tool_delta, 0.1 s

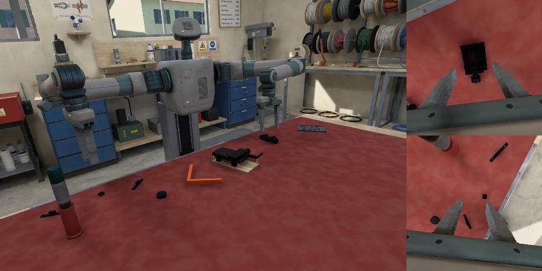R -392 309 693, 1 100 1, -73 0 68, 52. L 320 408 1157, 4 100 -7, 92 0 39, 81. Base. Camera 481, -2 35 94, 100 7 0

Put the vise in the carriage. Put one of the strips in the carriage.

R556526523499501527496 L502500511500500501502 B500500500
